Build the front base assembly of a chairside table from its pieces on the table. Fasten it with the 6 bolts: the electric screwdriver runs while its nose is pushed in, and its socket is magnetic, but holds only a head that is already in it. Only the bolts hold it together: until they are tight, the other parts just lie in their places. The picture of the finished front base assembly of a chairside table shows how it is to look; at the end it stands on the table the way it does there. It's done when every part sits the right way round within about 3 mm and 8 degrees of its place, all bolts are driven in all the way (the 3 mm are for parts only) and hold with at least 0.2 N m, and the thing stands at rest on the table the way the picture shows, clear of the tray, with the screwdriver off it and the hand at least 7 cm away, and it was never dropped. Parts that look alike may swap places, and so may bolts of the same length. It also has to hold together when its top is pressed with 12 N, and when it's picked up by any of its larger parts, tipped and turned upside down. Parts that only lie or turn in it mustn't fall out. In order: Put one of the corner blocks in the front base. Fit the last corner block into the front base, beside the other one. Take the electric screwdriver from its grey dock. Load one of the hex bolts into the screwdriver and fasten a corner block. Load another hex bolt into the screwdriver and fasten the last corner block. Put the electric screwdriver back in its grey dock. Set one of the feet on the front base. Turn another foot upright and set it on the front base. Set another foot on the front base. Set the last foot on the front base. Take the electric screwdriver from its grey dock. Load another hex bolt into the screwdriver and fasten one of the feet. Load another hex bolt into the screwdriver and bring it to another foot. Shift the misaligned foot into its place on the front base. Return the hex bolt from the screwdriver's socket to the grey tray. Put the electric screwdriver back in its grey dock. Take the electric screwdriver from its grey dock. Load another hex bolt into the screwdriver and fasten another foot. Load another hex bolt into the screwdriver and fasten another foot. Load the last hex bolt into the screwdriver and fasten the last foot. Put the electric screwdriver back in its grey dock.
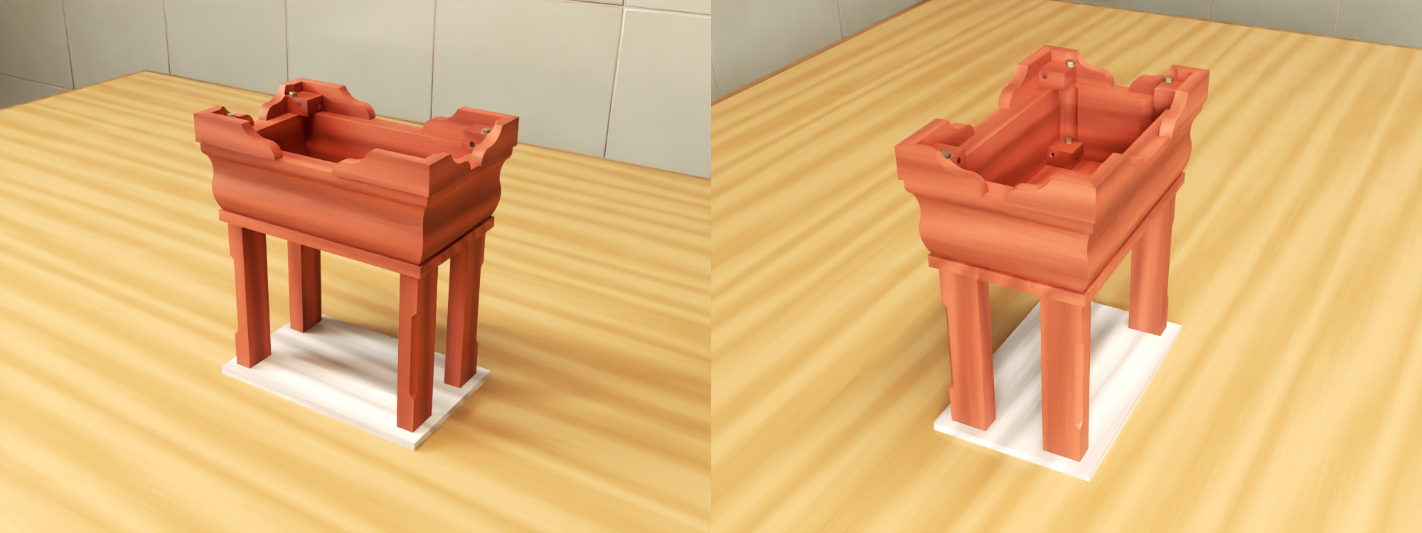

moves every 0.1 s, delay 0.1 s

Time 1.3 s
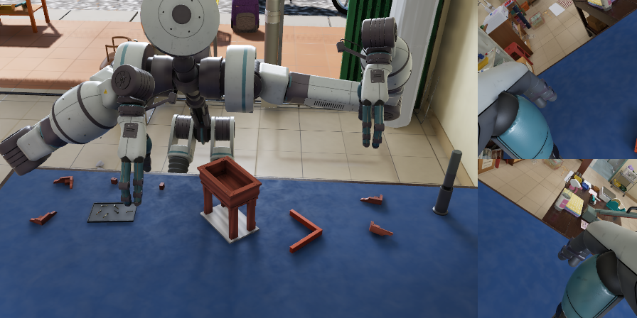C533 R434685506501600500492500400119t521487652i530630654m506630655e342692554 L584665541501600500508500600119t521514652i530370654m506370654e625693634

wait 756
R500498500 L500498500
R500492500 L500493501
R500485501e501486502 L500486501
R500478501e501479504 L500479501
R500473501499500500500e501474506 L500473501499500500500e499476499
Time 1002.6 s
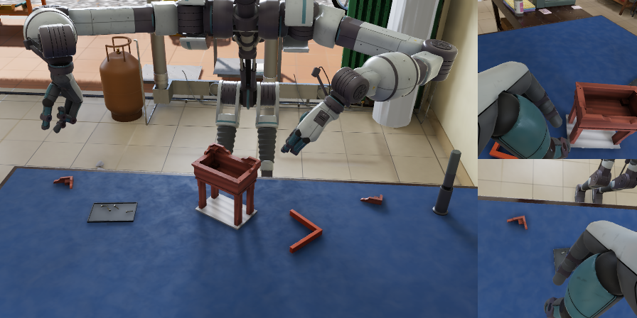C533 R364677562461581456539558572010t521536653i523580655m509555593e340635666 L540694565454582534537482591008t522462653i523422655m509445593e665656643

R490542530515489500500 L546491479502498488500
R490542530515489499500e496508511 L547492479501497488500
R491542530515489499500 L547492479501497488500
R491541529515489498500 L547492480502498488500
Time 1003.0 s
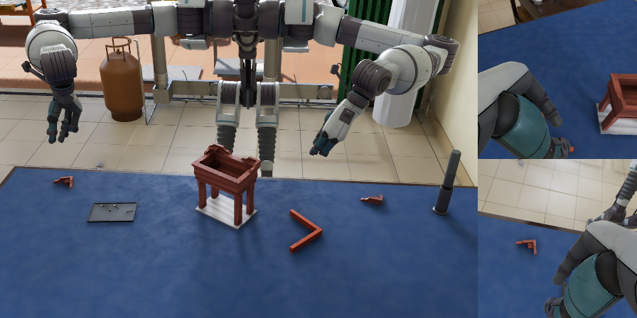C533 R360695575469589468526541587010t521536653i523580655m509555593e338639670 L560690557465587535530475592008t522462653i523422655m509445593e666653645

R491542528515489498500 L548492480502498488500
R491542527515490497500 L548492479502498488500e500491496
R491543528514491497500e498508505 L549492480502497488500
R490543530513491497500 L548492480502497489500
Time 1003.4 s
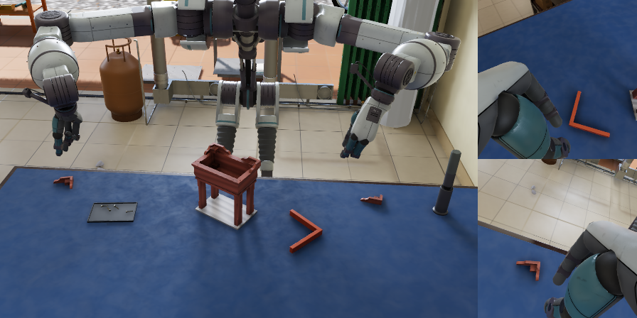C533 R357713588476596483513521597010t521536653i523580655m509555593e337644673 L580687549478590536522468592008t522462653i523422655m509445593e666650644

R490541530512492497500 L547490480501498489500
R490543531512493496500 L547491480501498489500
R489541528510494496500 L547491480501498490500
R490538525508495497500 L547491481501498490500e496493492
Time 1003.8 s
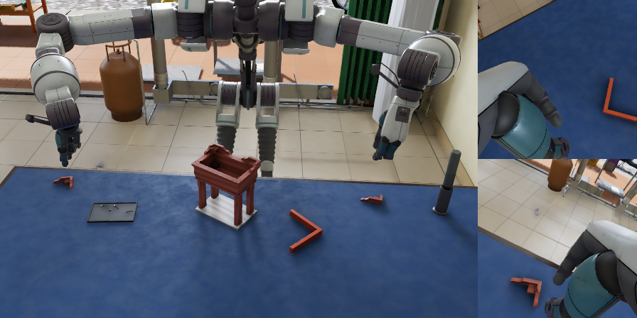C533 R353730600482598497503504600010t521536653i523580655m509555593e336647676 L600683541489592538514464592008t522462653i523422655m509445593e665648641

R491532521506496498500 L545492482501499491500
R492527516504497498500 L542493483501499492500
R490523510503498499500 L537496485501499494500
R490517504 L531495486500499495500
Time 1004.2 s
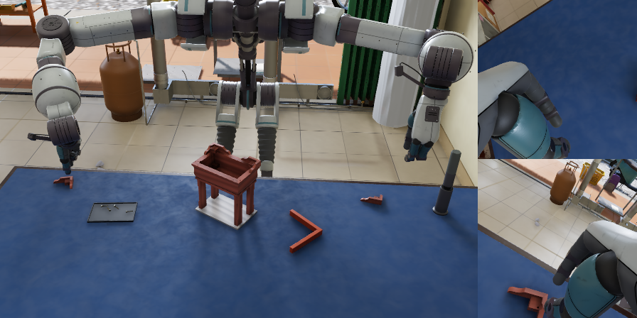C533 R349743609486599504497496600010t521536653i523580655m509555593e336650677 L619680534497592539508461592008t522462653i523422655m509445593e664646639

R493509501 L525497489500499496500
L519499492500500497500
L511500496500500498500
hold
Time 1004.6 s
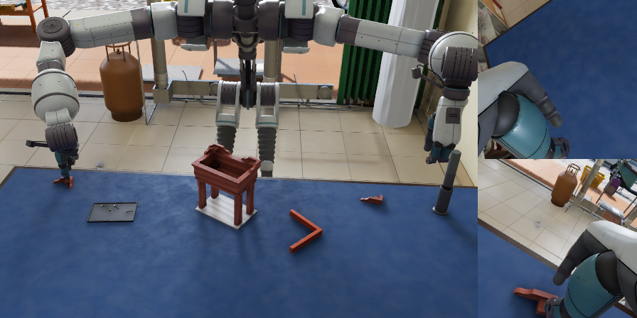C533 R347747609485599504497495600010t521536653i523580655m509555593e336650677 L628679530501592540506460592008t522462653i523422655m509445593e663646637

hold
hold
hold
hold
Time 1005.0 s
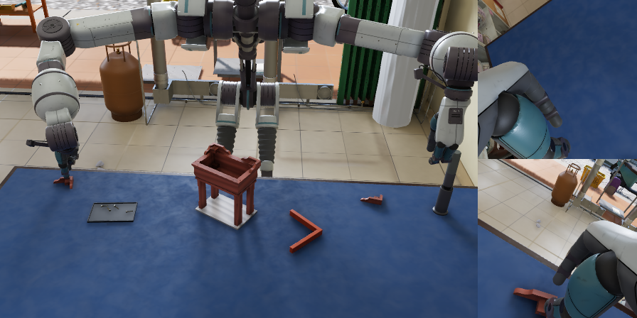C533 R347747609485599504497495600010t521536653i523580655m509555593e336650677 L629679530501592540506460592008t522462653i523422655m509445593e663646637

hold
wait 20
R497501499
R491504499
R486507498
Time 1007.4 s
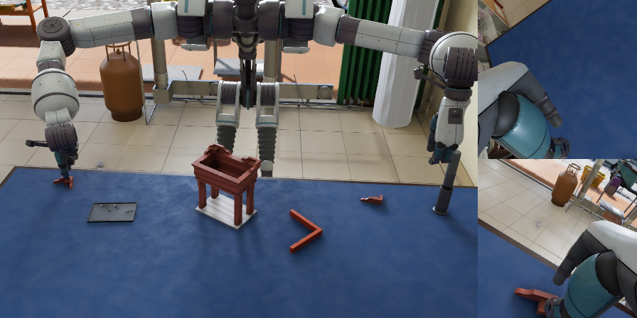C533 R346747609485599504497495600010t521536653i523580655m509555593e337650677 L629679530501592540506460592008t522462653i523422655m509445593e663646637

R486511498
R490512498500500499500
R495512499
R498510499500500500500
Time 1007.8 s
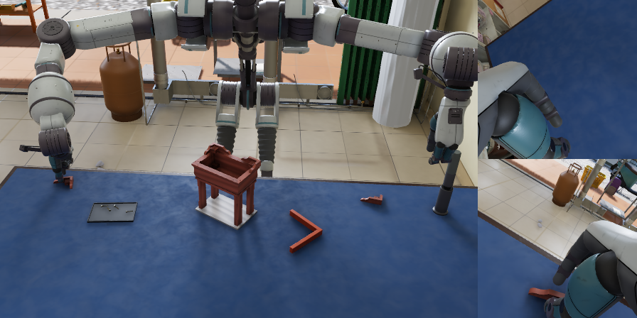C533 R341752609486599505497495600010t521536653i523580655m509555593e337652676 L628679530501592540506460592008t522462653i523422655m509445593e663646637

R499506500
R499503500
R500501500
hold
